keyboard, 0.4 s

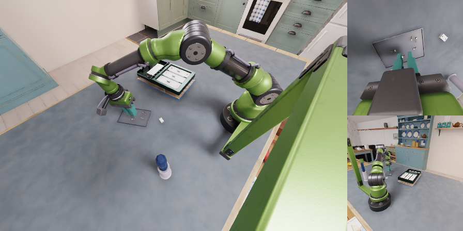R -198 484 333, 18 98 1, 95 -18 -24, 16. Camera 533, 0 84 55, 100 0 0

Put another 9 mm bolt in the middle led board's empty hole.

> d5 r5 s3 i6 e26 l3
